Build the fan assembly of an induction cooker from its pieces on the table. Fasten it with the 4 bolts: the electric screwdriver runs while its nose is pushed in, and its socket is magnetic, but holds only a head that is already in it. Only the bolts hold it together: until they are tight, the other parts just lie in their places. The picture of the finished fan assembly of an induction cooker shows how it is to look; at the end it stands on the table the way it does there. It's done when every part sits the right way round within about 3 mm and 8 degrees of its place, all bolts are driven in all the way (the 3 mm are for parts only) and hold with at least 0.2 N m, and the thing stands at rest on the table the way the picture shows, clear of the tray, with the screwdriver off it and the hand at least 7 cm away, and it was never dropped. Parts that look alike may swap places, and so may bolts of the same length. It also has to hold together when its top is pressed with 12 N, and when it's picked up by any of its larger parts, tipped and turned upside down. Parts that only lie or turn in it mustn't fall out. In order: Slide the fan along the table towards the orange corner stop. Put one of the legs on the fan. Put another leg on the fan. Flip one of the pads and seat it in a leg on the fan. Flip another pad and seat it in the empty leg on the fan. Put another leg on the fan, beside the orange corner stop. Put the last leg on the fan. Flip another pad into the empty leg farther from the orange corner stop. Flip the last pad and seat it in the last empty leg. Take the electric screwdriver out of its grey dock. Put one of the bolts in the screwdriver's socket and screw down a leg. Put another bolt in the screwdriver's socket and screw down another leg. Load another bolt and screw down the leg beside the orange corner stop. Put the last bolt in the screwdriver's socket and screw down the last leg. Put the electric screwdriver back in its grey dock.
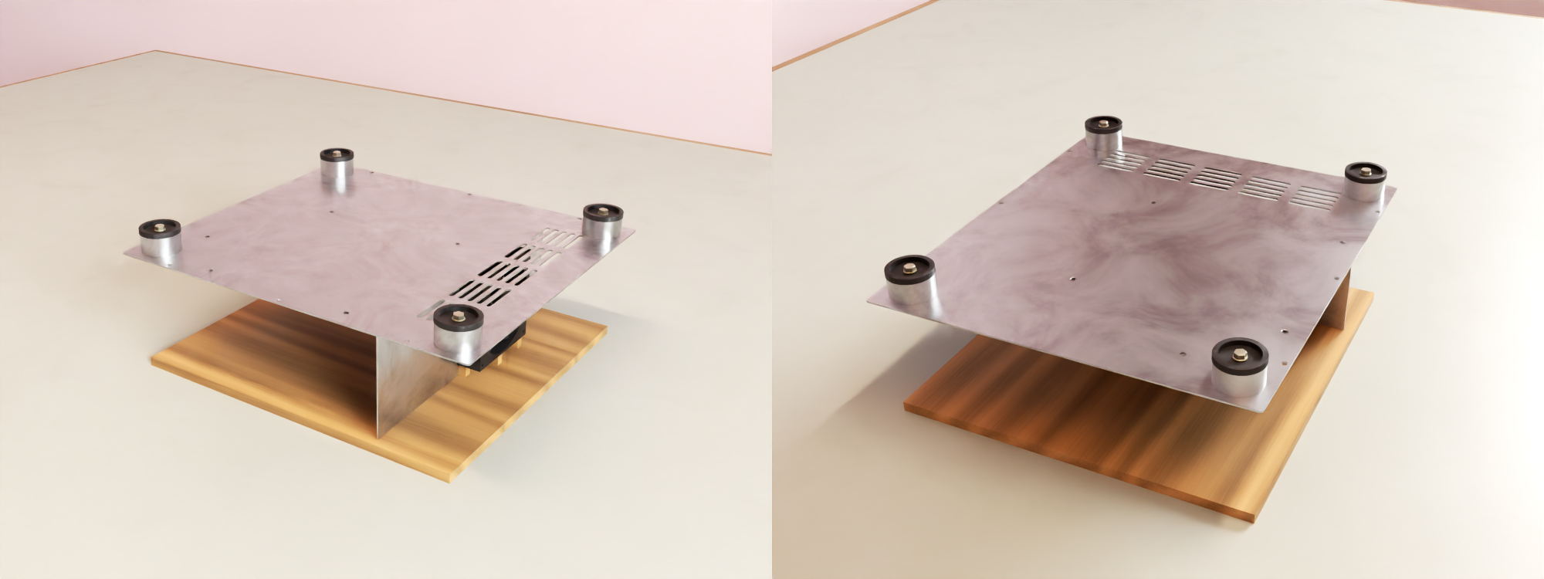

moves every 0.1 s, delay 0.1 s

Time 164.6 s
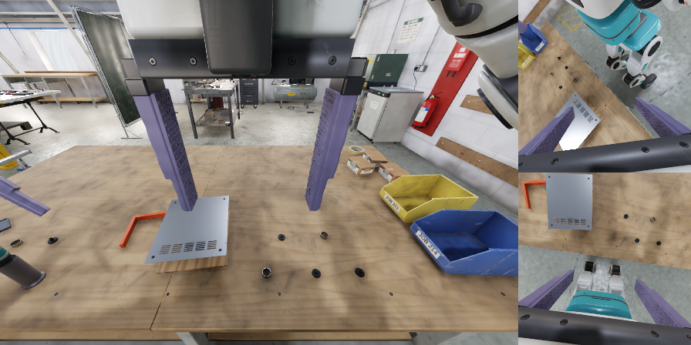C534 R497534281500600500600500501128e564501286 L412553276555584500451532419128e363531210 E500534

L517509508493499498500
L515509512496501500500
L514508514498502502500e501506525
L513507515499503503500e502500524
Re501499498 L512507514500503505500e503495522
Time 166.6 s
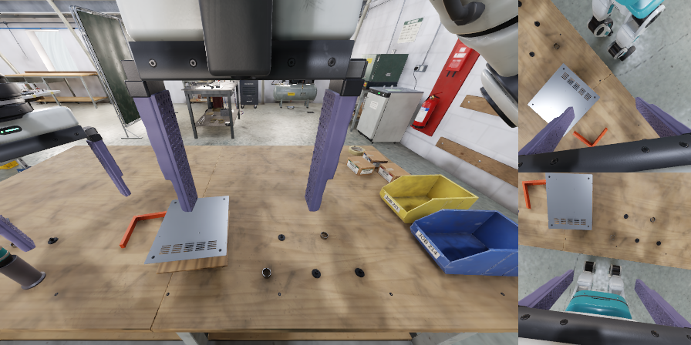C534 R497534281500600500600500501128e564500285 L421558299508600497447502415128e371513243 E500534

L493495503502498505500e504490497
L494497502501498504500
L496498501501498503500
L497498501e501495498
hold
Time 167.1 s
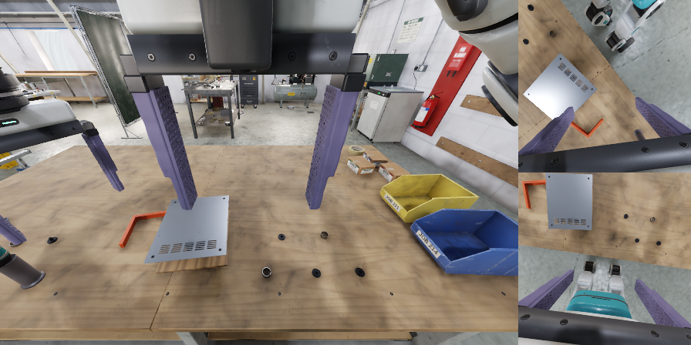C534 R497533281500600500600500501128e564500285 L418556300500600500451500413128e373508242 E500534

hold
hold
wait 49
R500500501500500500460 L500501501
R503503504500500500460e505500500 L502504504500499500500
R507508507500501500460e512500499 L506507509500498500500
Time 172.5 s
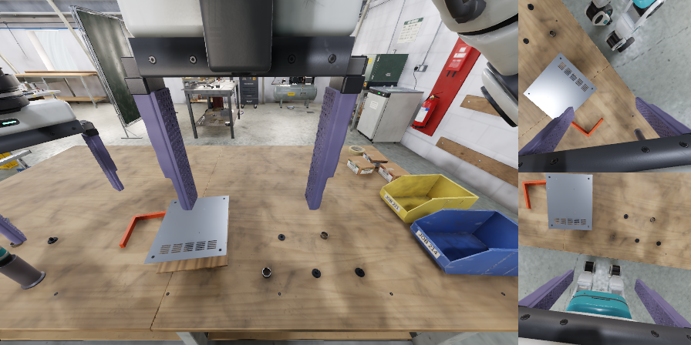C534 R497534282500600500600500501128e564500285 L417556300500600500451500413128e373507242 E500534

R514516513500503500500e522500497 L512512518501495499500
R520523518500505501460e531499495 L516515525502490499500
R523528522499508502460e536498492 L517516526503486498500
R525531524498511502460e536498489 L517517526503484497500
R526532524498513502460 L516518526503482496500
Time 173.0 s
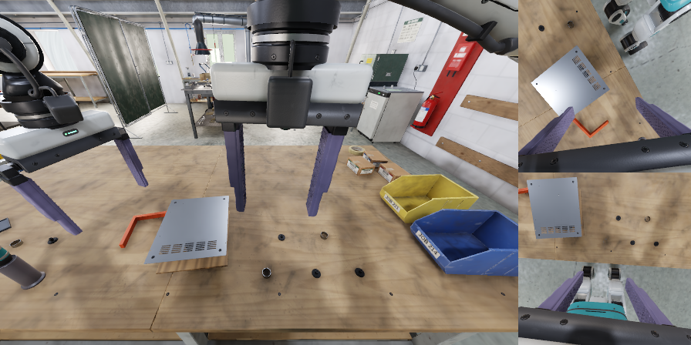C534 R507546291499600499600501490088e577500283 L425564312502600503467504406128e378504249 E500534

R526533525499514502460 L516518526504482496500
R526534526499514501468e526519499 L517517526504483496500
R527533526499514501500 L518516525503483495500
R527533527499514502500 L517517525502482495500
R527534527498514502500 L517517526502482495500
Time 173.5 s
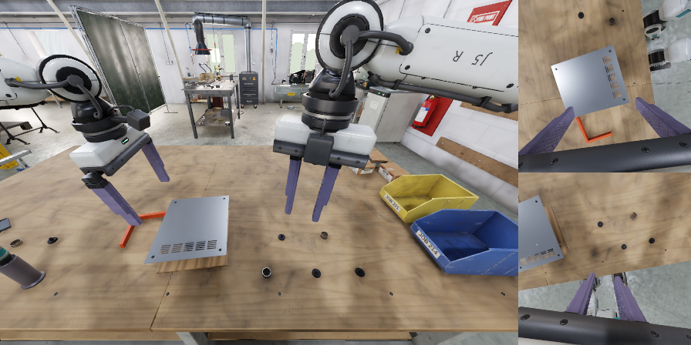C534 R522564305495600497593503464040e593508282 L434573326508599510501510400128e384504258 E500534

R527534527498514501500 L517517527503483495500e514500516
R525533526498514501500 L517516527503483495500e512505517
R525533525498514501500 L517516526502483495500
R525533526498514501500 L517516526502483494500
R526534526498514501500 L517516525502483494500
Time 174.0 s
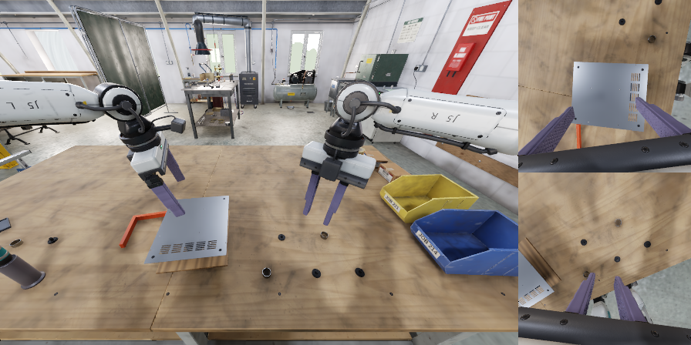C534 R536583320491599494580504440040e603520281 L444583341513598516535511407128e391507268 E500534

R525534526498513501500 L516516525501483494500
R526534525498513501500 L516517526501484494500
R527534525498514501500 L517517527501484493500
R526534526498514501500 L518517526501483493500
R525534527498513500500 L517517525501484494500
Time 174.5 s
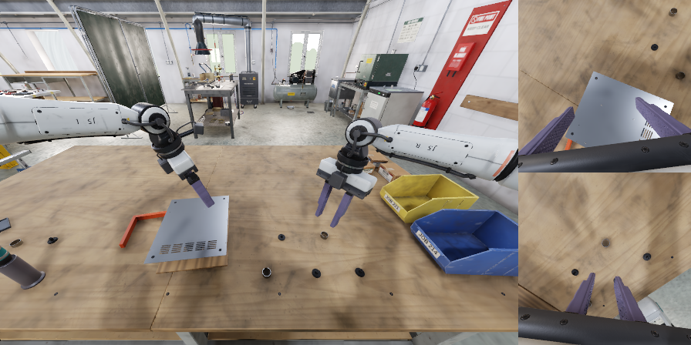C534 R551602334486599491561501421040e606531281 L453592356518596522564505424128e399512278 E500534

R523530524499509500500 L517517525501486494500
R520524520500505500500 L516516524501489495500
R514516514500503500500 L512511517501494497500
R508509508 L508506511
R504504503 L504502506
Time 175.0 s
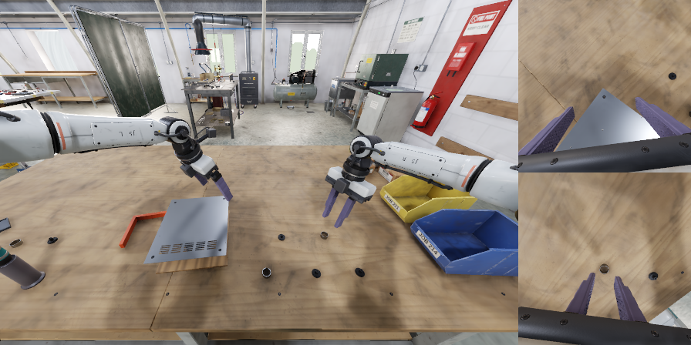C534 R561616345485598490550499414040e602539283 L461600367521594527579500438128e409518286 E500534

hold
hold
hold
hold
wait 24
L500502500
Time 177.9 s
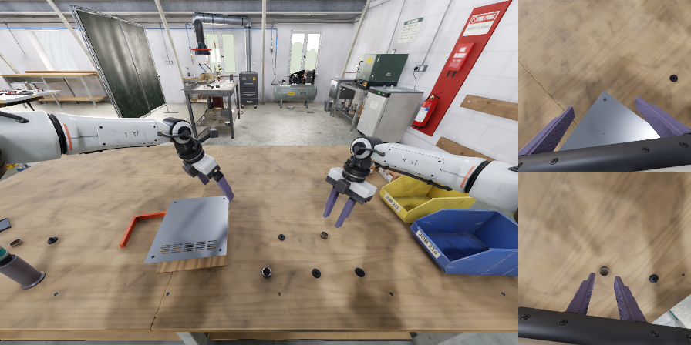C534 R562616346485598491551500414040e602539284 L462600368521594527578500438128e410519287 E500534

L501507501
L502513502
L504519503
L504523503
L502523502
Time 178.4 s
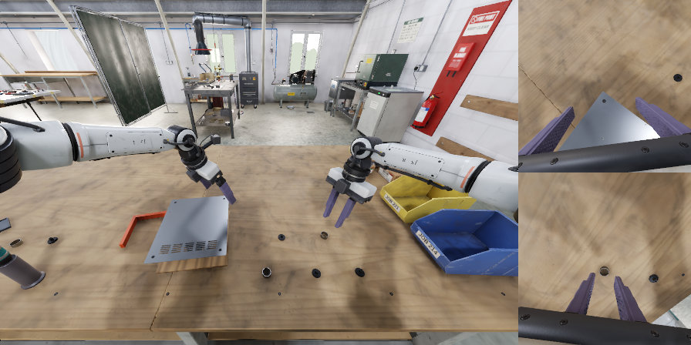C534 R562616346485598491551500414040e602539284 L463607369521594527578500438128e412522288 E500534

L501521501
L500516501
L499511500
L497506497
L495502494
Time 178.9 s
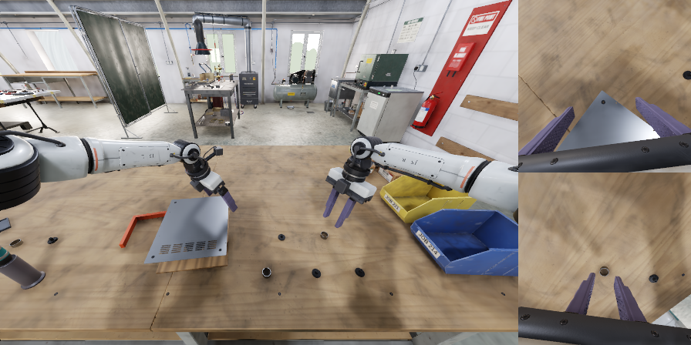C534 R562616345485598491551500414040e602539284 L463616369521594527578500438128e413528290 E500534

L493500492
L491501490
L488501488
L483502484
L480502481e477498488
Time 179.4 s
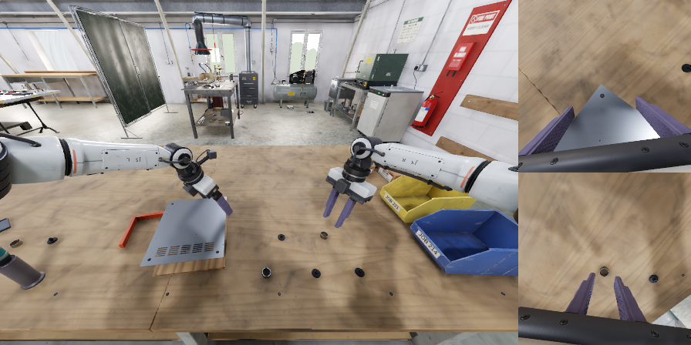C534 R562616345485598491551500414040e602539284 L458616364522594528579500438128e407526287 E500534

L478501480
L478501480
L479501482
L481501483e481502487
L485501486e483506488
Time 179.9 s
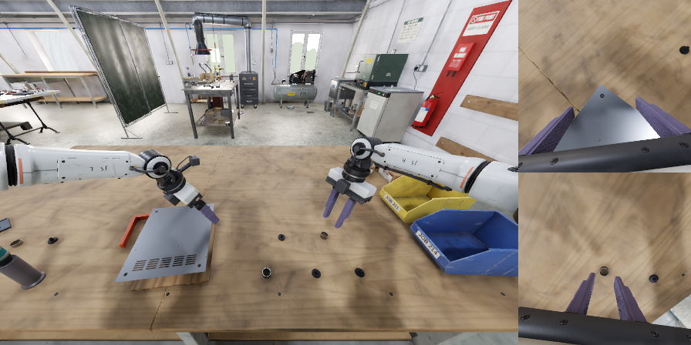C534 R562616345485598491551500414040e602539284 L448616355521594528579501438128e395524279 E500534

L490501490
L494501495e493505496
hold
hold
hold
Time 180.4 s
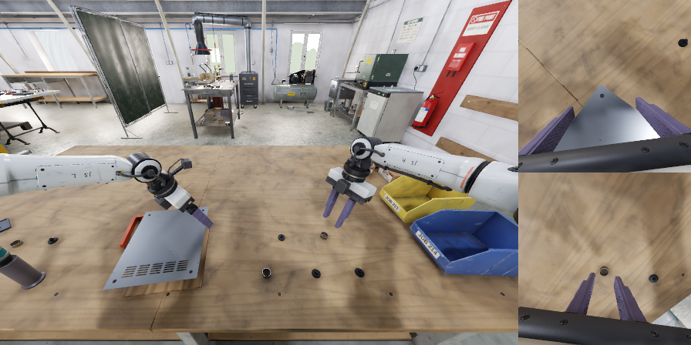C534 R562617346485598491551500414040e602539284 L444617352522594528579500438128e390526275 E500534

hold
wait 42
E500512
E500531
E500545
E500542
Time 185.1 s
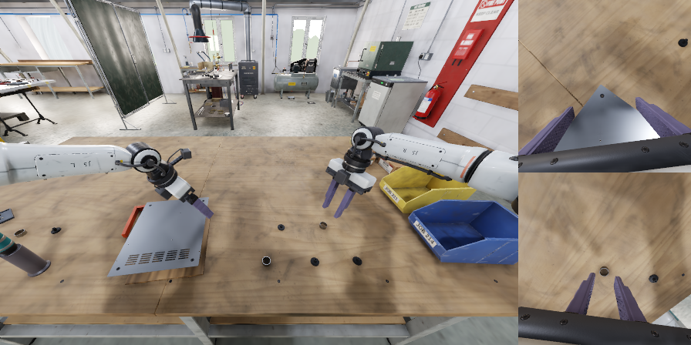C538 R562615346485598491551500414040e602537284 L444615352522594528579500438128e390524276 E500538

hold
hold
hold
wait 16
L499501500
L500500501
